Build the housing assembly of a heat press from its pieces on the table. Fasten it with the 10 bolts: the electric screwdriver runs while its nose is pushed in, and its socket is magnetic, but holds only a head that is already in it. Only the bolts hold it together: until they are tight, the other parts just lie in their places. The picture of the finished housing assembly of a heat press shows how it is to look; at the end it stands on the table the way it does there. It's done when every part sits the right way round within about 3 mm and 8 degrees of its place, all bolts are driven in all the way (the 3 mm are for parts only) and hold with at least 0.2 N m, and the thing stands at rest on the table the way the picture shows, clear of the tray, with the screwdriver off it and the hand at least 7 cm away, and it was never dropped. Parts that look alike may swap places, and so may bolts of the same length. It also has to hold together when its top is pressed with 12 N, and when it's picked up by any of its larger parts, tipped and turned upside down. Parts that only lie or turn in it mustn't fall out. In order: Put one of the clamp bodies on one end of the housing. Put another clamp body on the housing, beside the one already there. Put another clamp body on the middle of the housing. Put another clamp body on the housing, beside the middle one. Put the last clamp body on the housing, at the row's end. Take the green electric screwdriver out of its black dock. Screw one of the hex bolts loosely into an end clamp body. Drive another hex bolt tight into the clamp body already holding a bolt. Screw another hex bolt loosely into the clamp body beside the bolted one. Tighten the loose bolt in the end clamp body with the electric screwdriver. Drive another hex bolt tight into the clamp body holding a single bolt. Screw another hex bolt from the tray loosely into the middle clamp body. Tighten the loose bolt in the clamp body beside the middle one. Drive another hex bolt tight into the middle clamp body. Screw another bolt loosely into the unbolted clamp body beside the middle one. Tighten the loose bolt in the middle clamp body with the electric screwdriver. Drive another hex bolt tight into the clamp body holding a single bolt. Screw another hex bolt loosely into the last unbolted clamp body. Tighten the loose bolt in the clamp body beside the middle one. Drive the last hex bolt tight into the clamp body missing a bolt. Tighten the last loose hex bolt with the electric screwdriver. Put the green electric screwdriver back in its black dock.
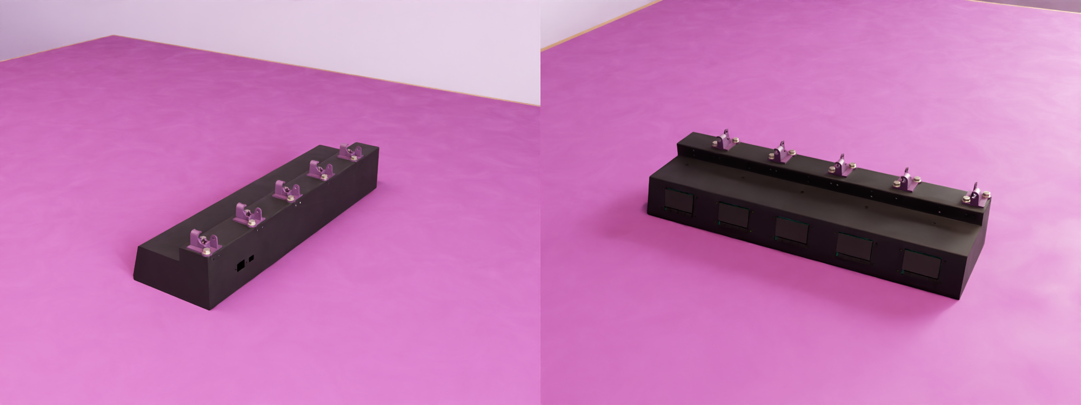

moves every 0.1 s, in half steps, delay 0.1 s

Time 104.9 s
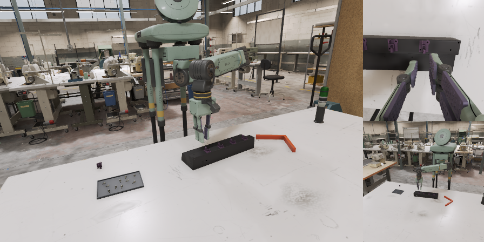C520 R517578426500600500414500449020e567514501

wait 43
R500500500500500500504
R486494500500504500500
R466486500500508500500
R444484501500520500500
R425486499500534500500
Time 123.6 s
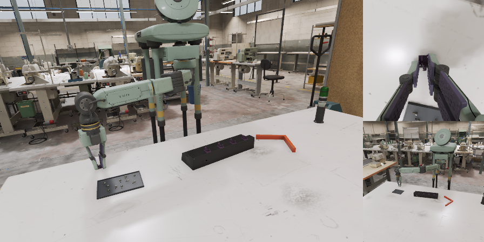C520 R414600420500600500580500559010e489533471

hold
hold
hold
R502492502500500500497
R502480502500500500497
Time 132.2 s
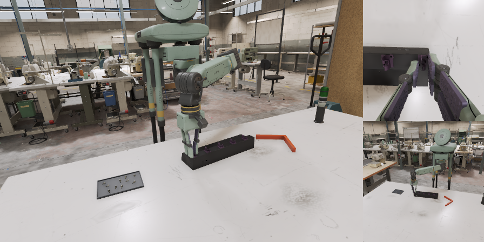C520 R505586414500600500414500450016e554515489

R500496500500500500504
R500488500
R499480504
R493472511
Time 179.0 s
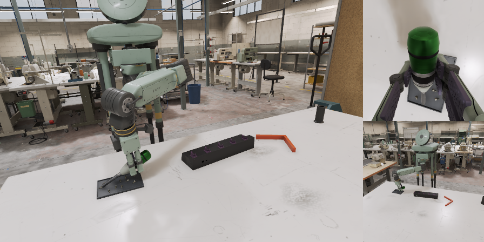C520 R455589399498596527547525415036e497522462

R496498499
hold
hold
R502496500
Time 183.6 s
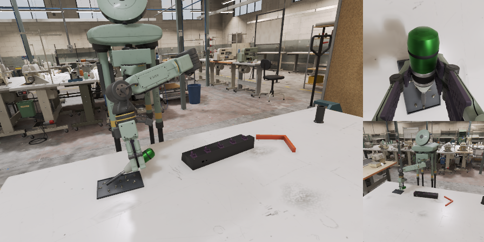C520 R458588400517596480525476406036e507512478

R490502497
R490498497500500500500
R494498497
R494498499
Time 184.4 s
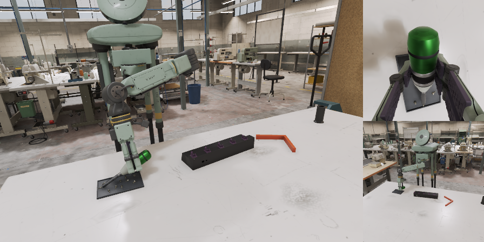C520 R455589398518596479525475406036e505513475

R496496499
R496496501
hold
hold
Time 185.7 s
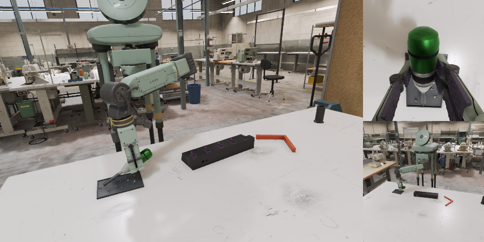C520 R456588399508599508539504408036e501517468

R504498501528484511500
R504500503530486510500
R506500503530486510500e476512473
R506498503530486510500e470502472
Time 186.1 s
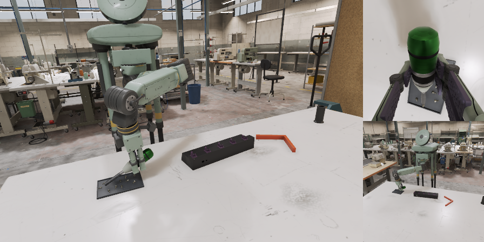C520 R457588400497595530548528417036e497522463

R504498501523488509500e473500477
R502498500513492504500
hold
hold
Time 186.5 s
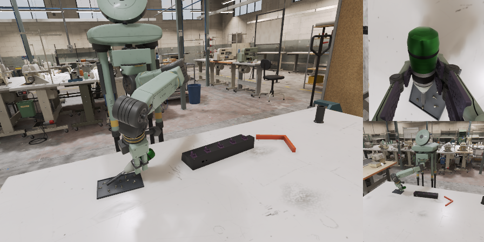C520 R458588400487588546553545428036e492523458

hold
R500498500
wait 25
R498500498
R493502495
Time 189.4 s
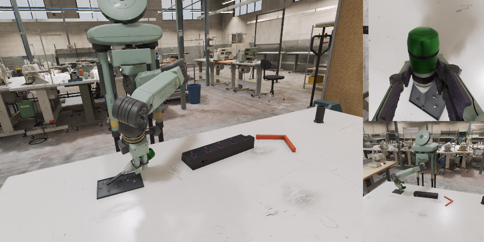C520 R458588400487588546553545428036e492523458

R489502493
R489500495
R492500497
R494498497e491492495
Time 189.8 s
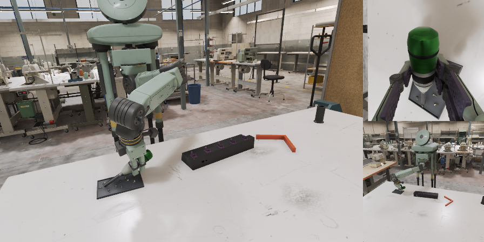C520 R456589399487588546553545428036e491523457

R496498497e489486495
R496496499e492484497
R496496499
hold
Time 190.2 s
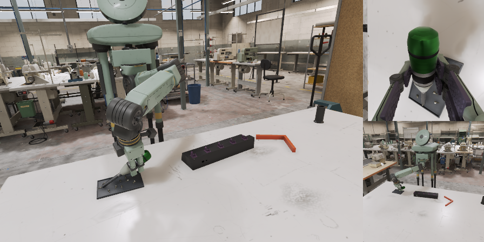C520 R455589399488588546553545428036e489521456

R496498499
R496498499
hold
hold
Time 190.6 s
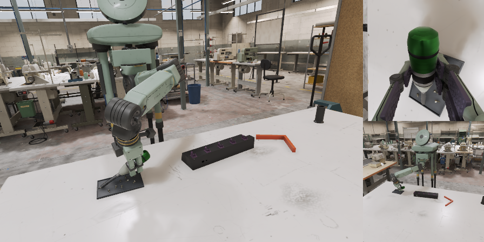C520 R454589398487588546553545428036e489521455

hold
R502494500
R504492501496502499500
R508492503485508494500
R511494505477514491500
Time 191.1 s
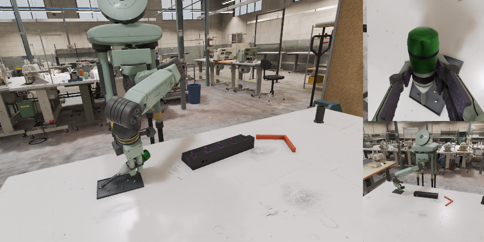C520 R454588398489589543552542426036e489520456

R513494504472514489500
R513496504472514489500e531474536
R510498503473514491500
R508498503479510493500
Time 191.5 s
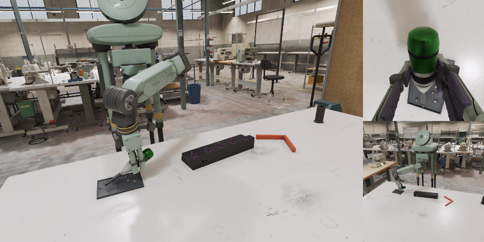C520 R457588399501597524546521414036e495513463

hold
R500498500498502498500
hold
hold
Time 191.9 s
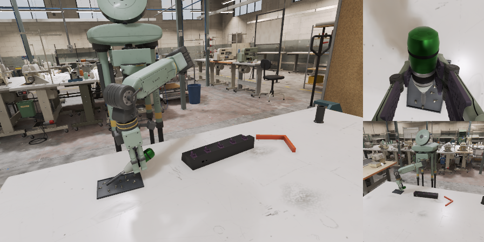C520 R458588400504598517543514411036e498511467

hold
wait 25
R496500499
R492504497
R492504497
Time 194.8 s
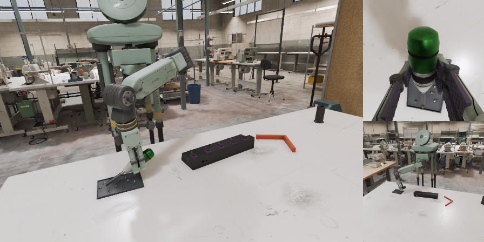C520 R457588399504598517543514411036e497511467

R492500499
R492498499
R492496497
hold
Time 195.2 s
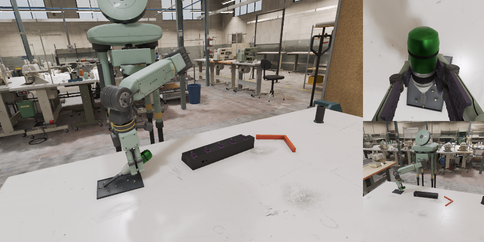C520 R455589399504598517543514411036e497511466

R496498499
R496498499
R496498499
R498496498
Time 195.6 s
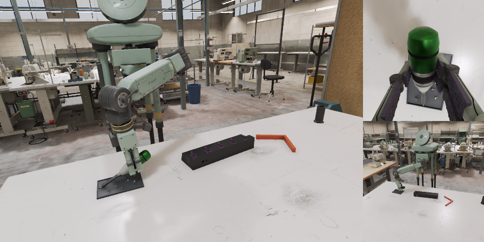C520 R454589398504598517543514411036e496511465

R498496498
hold
hold
R502496500
R504494501
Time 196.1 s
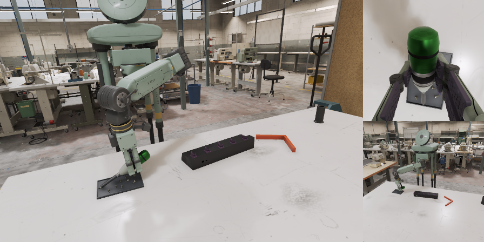C520 R454589398504598517543514411036e495511465

R508492503490504497500
R513494506477512491500e524482533
R517494508470516488500e536492542
R515496506470516490500e537506540
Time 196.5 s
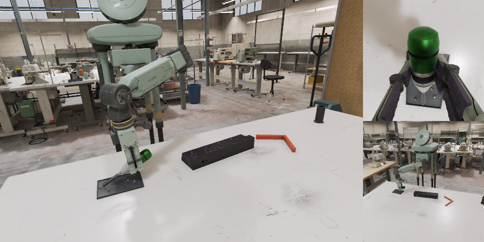C520 R456588399508599509539505408036e498509468

R509498505481510492500
hold
hold
hold
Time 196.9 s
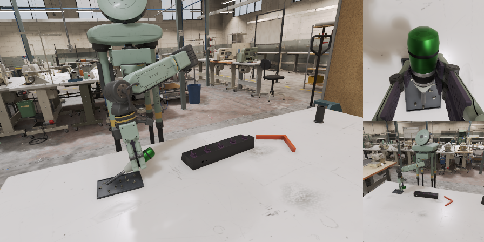C520 R458588400514599493532489406036e503509474

R500498500
hold
R500498500
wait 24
R494502499
R488504498
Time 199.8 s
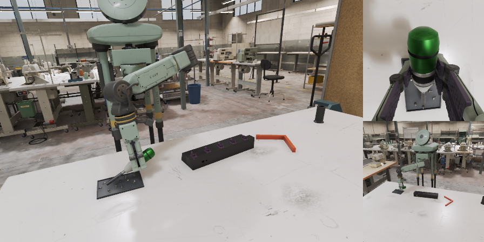C520 R458588400514599493532489406036e503509474

R488502498
R490500497
R494498497
R494498497
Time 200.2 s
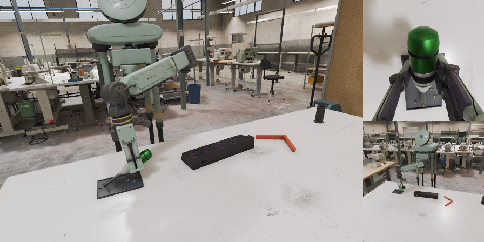C520 R455589399514599493532489406036e502510472

hold
R496498501
R496498499
hold
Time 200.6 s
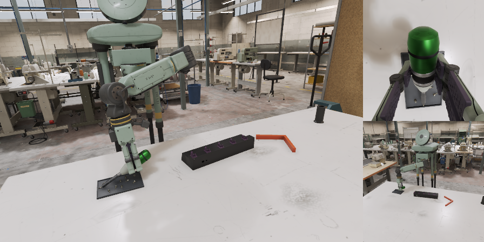C520 R455589399514599493532489406036e502510472

R498498498
hold
R498496500
hold
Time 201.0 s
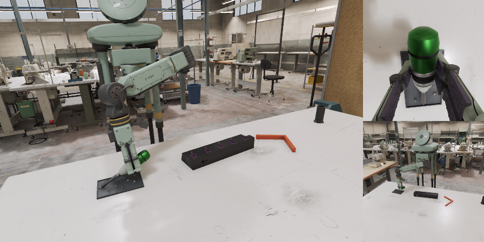C520 R454589398514599493532489406036e501510471

R500494502
R502494502502500502500
R506494501511494505500
R508494503523488509500
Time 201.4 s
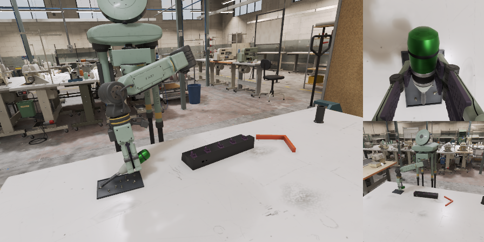C520 R454588399513599495533491406036e501510471

R507496505528486511500
R507498505528486513500
R506498503528486511500
R508500503530484510500
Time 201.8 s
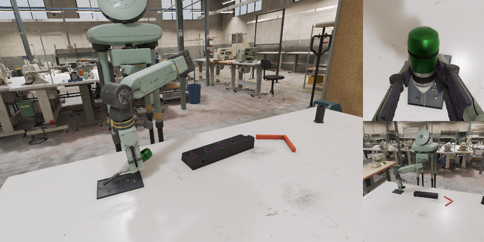C520 R456588400504599517543514411036e499514467

R508500503528484511500
R506498503526486511500
R504496503515492506500
hold
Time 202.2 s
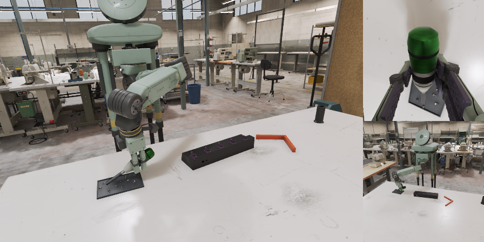C520 R458588400493593536550535421036e496520462

hold
hold
hold
hold
R500498500
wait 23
R500500498
R496504497
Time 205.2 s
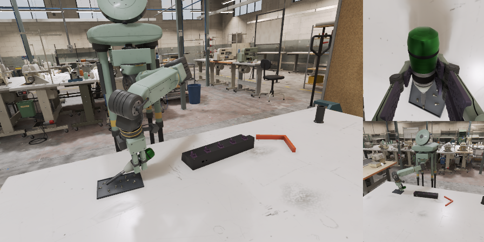C520 R458588400493593536550535421036e496520461

R491506495
R491502495
R491498495
R494496497
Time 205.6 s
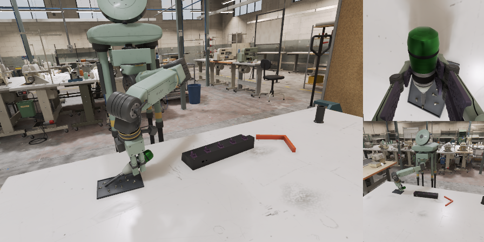C520 R456589399493593536550535421036e495521460

R494496497
hold
R496498499
R496498499
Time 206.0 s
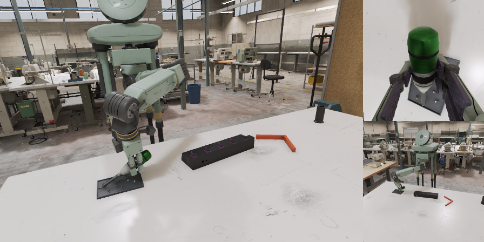C520 R455589399493593536550535421036e494521459

R496498497
R496498499
hold
R498496500
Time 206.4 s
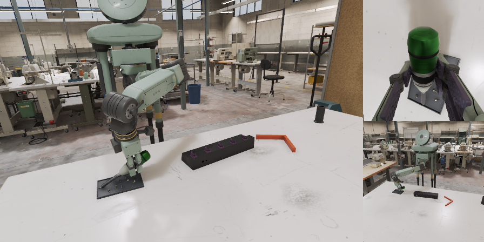C520 R454589398493593536550535421036e493521459

hold
R502494500
R504494501498502498500
R504492503487508494500
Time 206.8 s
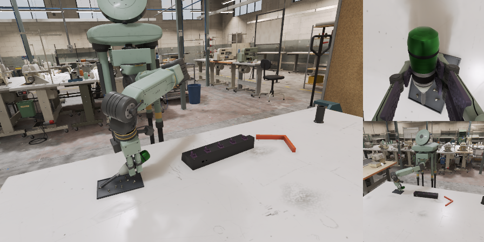C520 R454589398493593536550535421036e493521459

R504494503477512491500
R506494501472514489500e526476533
R506496501470514488500
R504498501470514490500
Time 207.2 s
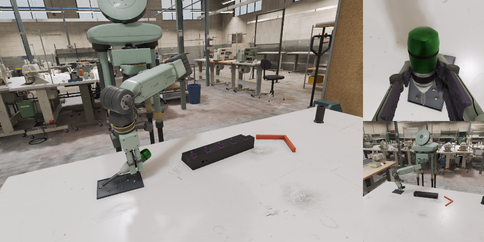C520 R455588399502597522545519413036e497516464

R506498503472516489500
R506498503472516489500
R506498501472514487500
R506498501472514489500e522500529
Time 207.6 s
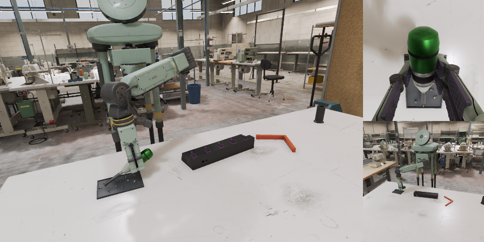C520 R456588399512599499535495407036e502510472

R506498501472514489500e532520530
R504496503472514489500e532528528
R502496504474512489500e527526525
R502498502485506494500
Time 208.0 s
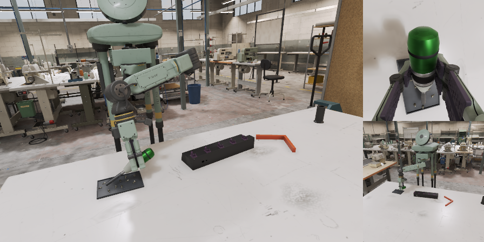C520 R458588400519595476524472407036e508513478

R500498500496502499500
hold
hold
hold
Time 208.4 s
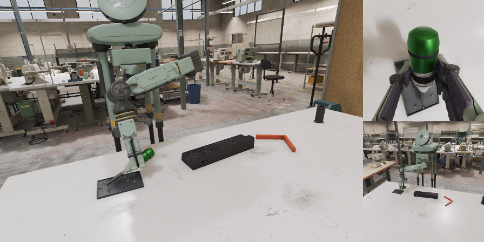C520 R458588400521593470520466408036e509515480

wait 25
R496492502504512498500
R493482507509530493500
R489478509515548488500
R485484510518564486500
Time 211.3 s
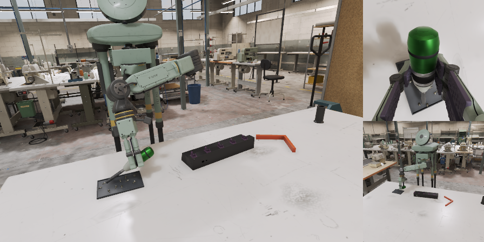C520 R457586400520594471509469405036e509514480

R483488510522574483500
R483490510522578483500
R483490510520578485500
R483490510521580487500
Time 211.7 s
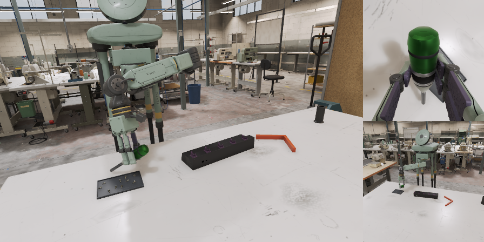C520 R454584403517596476456485412036e508511479

R483492510519578488500
R483494510519580488500
R483494510517580490500
R483496510517580492500
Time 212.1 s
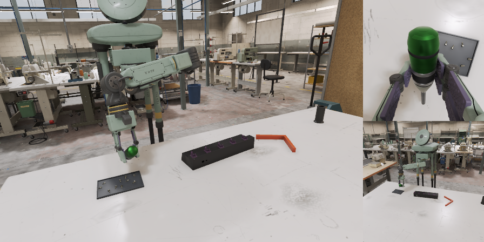C520 R450582405513597481412503453036e507511478

R483496510515580492500
R483496508515582494500
R485496510515582494500
R483496510514582496500
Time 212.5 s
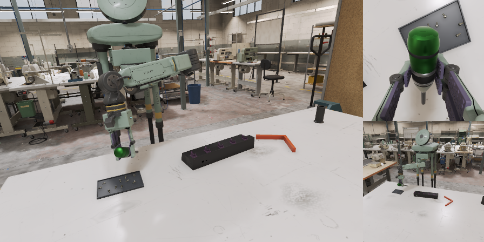C520 R446582407509599486401511513036e507513477

R483496510514584496500e501522492
R483496512512584496500
R483496510512582498500
R483496510512580500500
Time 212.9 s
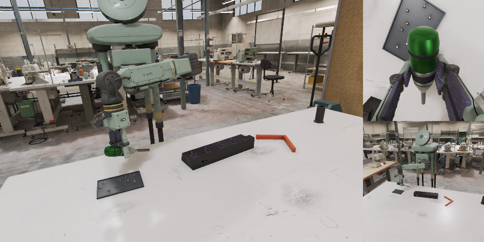C520 R443581409505600492429509570036e507518475

R483498510510580503500
R483500512508584503500
R483500512506582503500
R483500512507582505500
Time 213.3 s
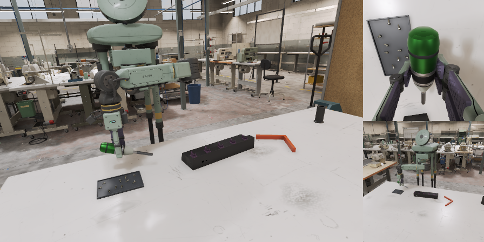C520 R439581411501600498483502599036e507522473

R483502512507582507500
R485504510507582507500
R485504510505582507500
R485506510503582510500
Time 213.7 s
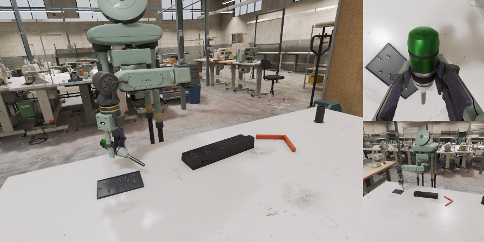C520 R435582414496600504545498589036e506527471

R487512508503566508500
R487518506502540504500
R490516503500518502500
hold
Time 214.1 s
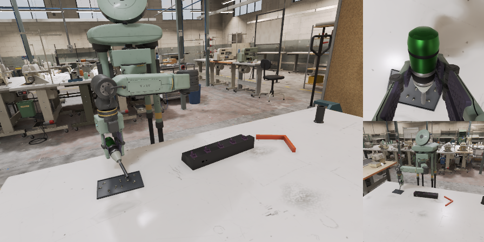C520 R432585416494599509581500558036e505532468

R500498500500502500500
hold
R500498500
hold
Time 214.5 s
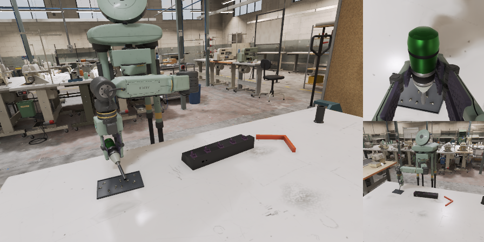C520 R432586416494599509583500555036e505533468

hold
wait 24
R499500492
R496504482500496500500
R496508484
